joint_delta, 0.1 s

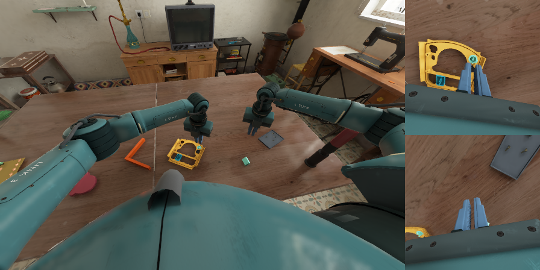R joints 63 58 -76 96 -105 82 68, 460 -318 89, 0 0 -100, -51 -86 0, 8. L joints 70 -3 -88 64 -109 84 36, 476 -72 71, 1 0 -100, -51 -86 -1, 8. Torso joints 405. Base. Camera 104 -15 567, 62 -12 -77, -20 -98 0

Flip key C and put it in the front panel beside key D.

R498504502503503496503540 L500502500502500500500540 B500500500
